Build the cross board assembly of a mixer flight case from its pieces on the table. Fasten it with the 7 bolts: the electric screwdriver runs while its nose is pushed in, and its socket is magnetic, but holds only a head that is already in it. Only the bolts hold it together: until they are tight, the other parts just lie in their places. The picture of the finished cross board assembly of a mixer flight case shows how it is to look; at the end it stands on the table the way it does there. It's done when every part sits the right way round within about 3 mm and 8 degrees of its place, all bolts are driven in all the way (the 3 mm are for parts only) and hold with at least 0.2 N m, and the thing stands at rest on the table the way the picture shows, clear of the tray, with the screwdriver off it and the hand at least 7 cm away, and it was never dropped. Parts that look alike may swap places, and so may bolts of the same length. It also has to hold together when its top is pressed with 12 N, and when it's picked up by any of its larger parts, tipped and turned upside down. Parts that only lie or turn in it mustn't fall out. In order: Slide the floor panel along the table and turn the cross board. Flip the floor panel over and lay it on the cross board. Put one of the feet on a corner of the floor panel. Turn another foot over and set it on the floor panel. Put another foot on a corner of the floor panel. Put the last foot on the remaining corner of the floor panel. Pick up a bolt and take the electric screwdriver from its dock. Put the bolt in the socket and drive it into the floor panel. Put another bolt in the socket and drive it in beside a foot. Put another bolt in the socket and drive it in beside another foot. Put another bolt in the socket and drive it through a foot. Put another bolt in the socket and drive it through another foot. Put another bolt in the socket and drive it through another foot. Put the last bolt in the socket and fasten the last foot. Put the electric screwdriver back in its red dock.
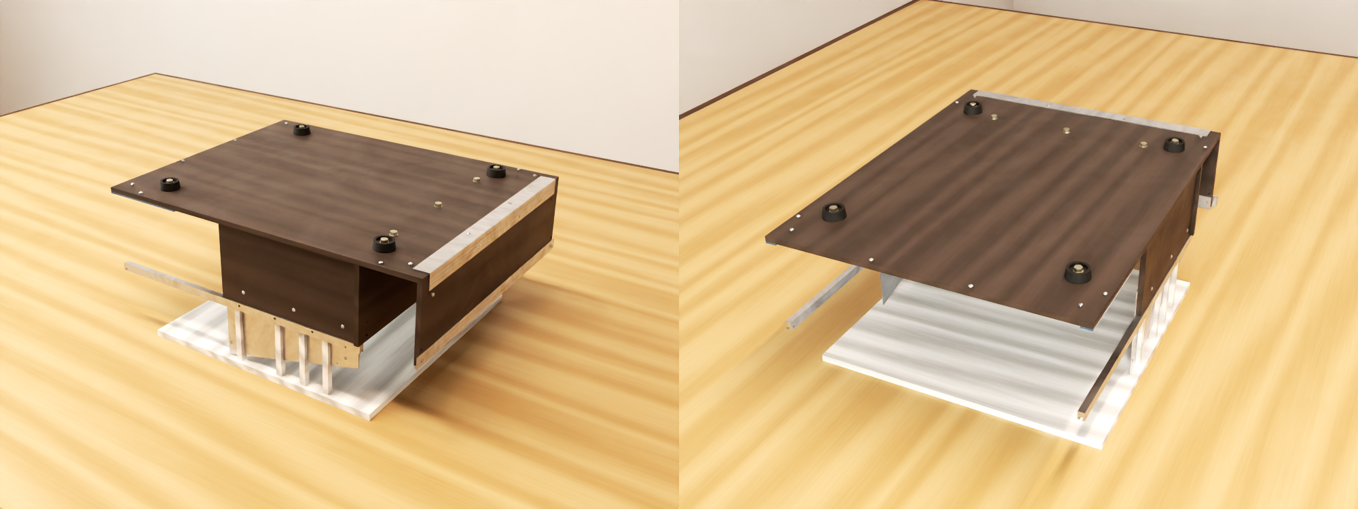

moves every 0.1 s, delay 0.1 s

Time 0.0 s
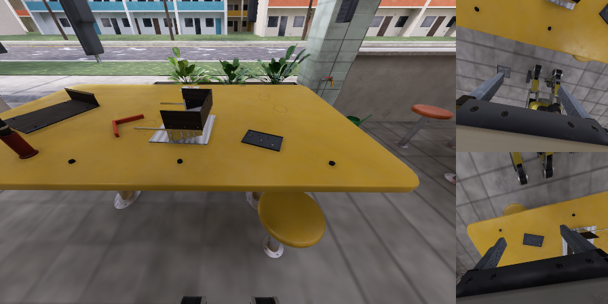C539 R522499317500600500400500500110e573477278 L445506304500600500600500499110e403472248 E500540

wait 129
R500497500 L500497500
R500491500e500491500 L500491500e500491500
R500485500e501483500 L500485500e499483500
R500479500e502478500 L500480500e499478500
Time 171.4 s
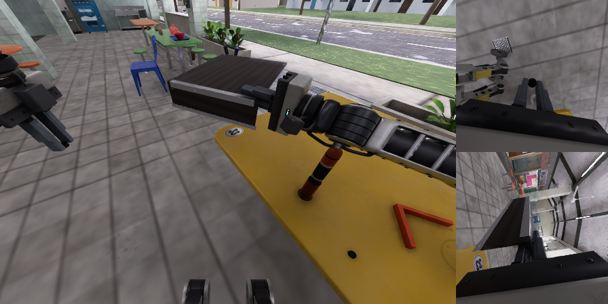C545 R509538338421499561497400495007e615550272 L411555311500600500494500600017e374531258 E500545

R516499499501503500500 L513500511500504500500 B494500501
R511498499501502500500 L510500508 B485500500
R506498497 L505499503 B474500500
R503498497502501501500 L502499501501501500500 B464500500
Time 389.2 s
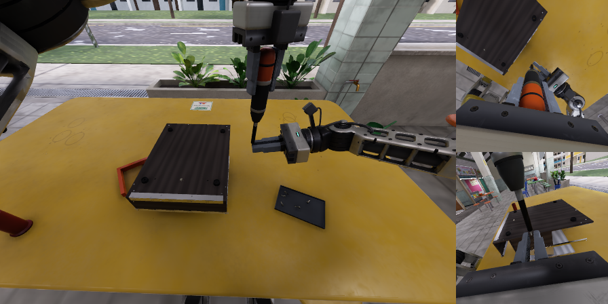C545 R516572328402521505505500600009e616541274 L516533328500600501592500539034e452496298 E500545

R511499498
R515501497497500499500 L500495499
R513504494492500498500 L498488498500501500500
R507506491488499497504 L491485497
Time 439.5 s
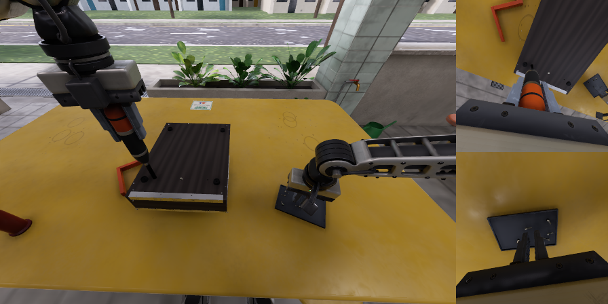C545 R554611308503599510404500528010e615530277 L450550310500600501599500516034e387509277 E500545

R500500499500481500500
R500499501500481500500
R499501500500482500500
R499501500500482500500
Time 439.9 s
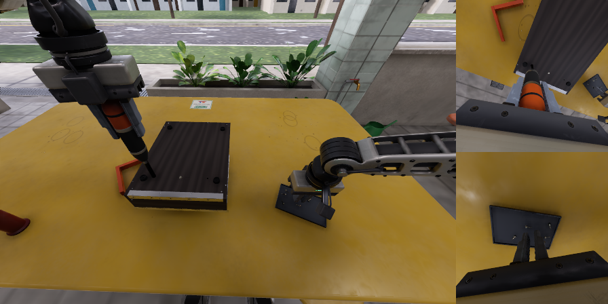C545 R554609308499599511400499499010e615527276 L450548310500600501599500516034e388508277 E500545

R500500500500481500500
R500500501500481500500
R500500500500482500500
R499500500500482499500
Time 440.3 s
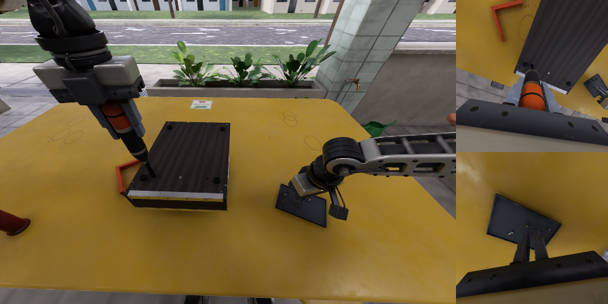C545 R554609308496599510404499472010e616527275 L450548310500600500599500516034e388508277 E500545

R499500500500481499500
R499500501500481500500
R500500500500486500500e500496500
hold
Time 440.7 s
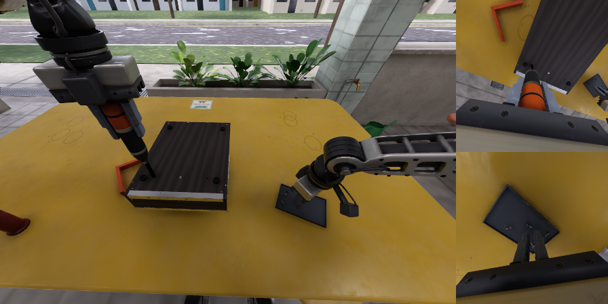C545 R553609308494599509416500446010e616527275 L450548310500600500599500516034e388508277 E500545

R500501500500499500500
R500501500
hold
R500500500500498500500
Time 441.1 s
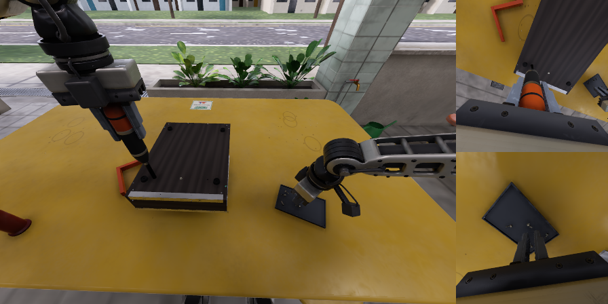C545 R553611308494599509419500442010e616527275 L450549310500600501599500516034e388508277 E500545

R500500500500493500500
R500500500500490500500
R499500501500491500500
R499500501500495500500
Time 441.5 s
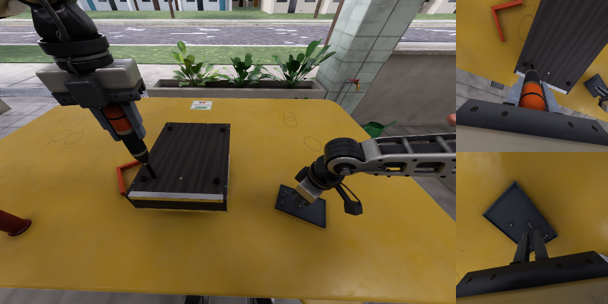C545 R553610308493599508424500435010e616527274 L450549310500600501599500516034e388508277 E500545

R499500500500498500500
R500500500
hold
hold
hold
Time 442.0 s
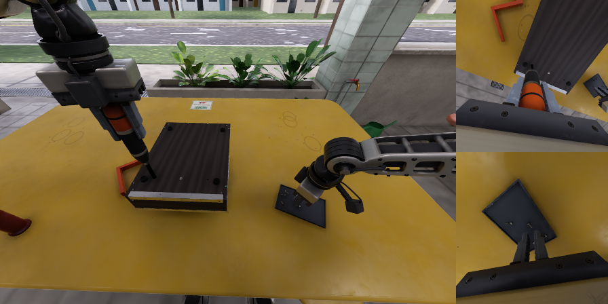C545 R553610308493599508427500431010e616527275 L450549310500600501599500516034e388508277 E500545

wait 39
R500500500500501500500
R500500500500503500500
R500501500500507500500
R500501500500510500500
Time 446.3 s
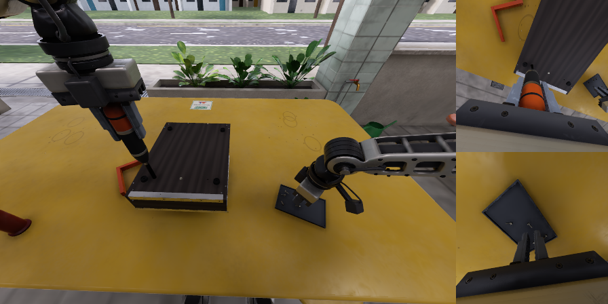C545 R553610308493599508426500433010e616527275 L450549310500600501599500516034e388508277 E500545

R500500500500513500500
R500500500500516500500
R500500500500518500500
R501500501500519500500
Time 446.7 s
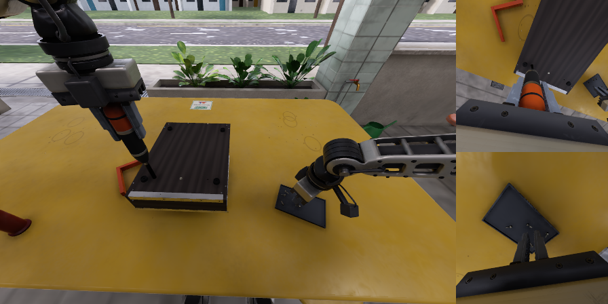C545 R553610308494599509414500448010e616527275 L450549310500600501599500516034e388508277 E500545

R501500501499519500500
R500500500499519500500e498499503
R500500500500519500500
R500500500500518500500
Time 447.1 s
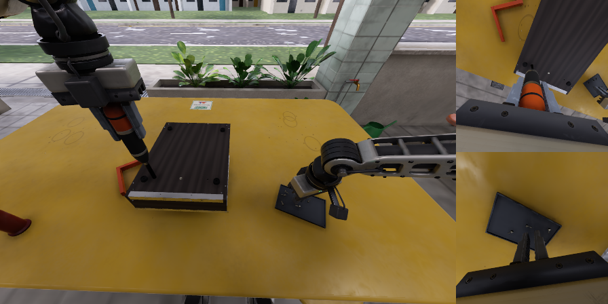C545 R553610308497599510403500474010e616527276 L450549310500600501599500516034e388508277 E500545

R500500500500518500500
R501500500500519500500
R501500500500519500500
R500500501500518500500
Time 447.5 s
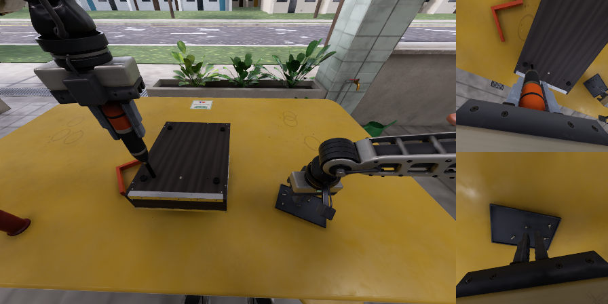C545 R554610308500599510400500502010e615528276 L450548310500600500599500516034e388508277 E500545

R500500501500518500500
R501500500500519500500e498499503
R501500500500519500500
R500500500500519500500
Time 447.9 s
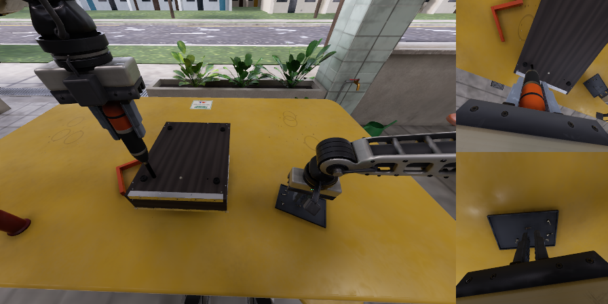C545 R554610308503599510405500530010e614529277 L450549310500600500599500516034e388508277 E500545

R500501499500519500500
R500501500500518500500
R500500500500518500500
R500500500500519500500
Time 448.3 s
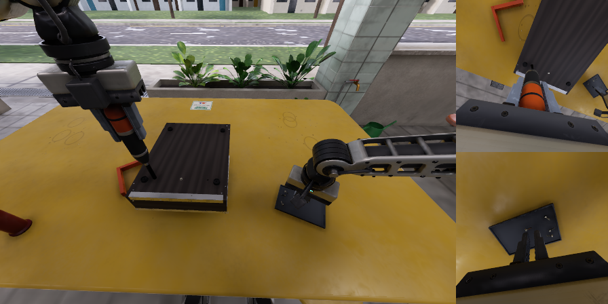C545 R554611308506599509417500556010e614530279 L450549310500600501599500516034e387509277 E500545

R500500500500519500500
R500500500500518500500
R501500500500518500500e498498503
R501500500500519500500
